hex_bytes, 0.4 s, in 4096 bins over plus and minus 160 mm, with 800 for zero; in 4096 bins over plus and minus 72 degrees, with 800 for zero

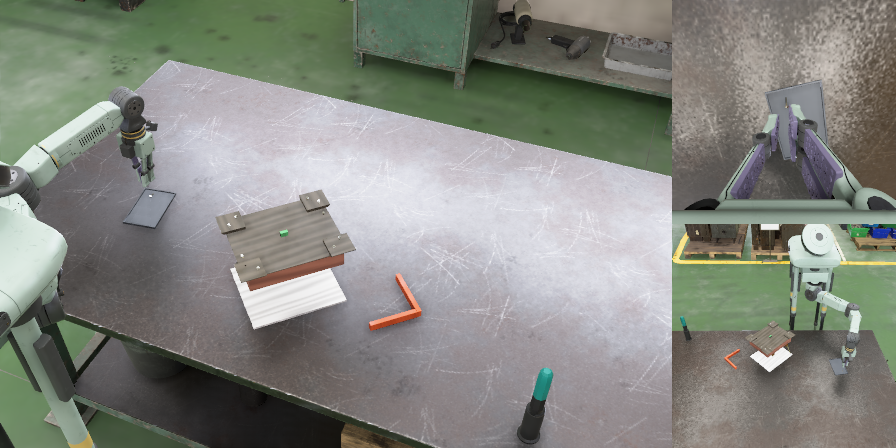R -550 1370 1641, 0 100 0, 89 0 -46, 12. Base. Camera 1448, -1 69 73, 100 1 0

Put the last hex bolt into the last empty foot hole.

7F480C825802802B27E65800800800
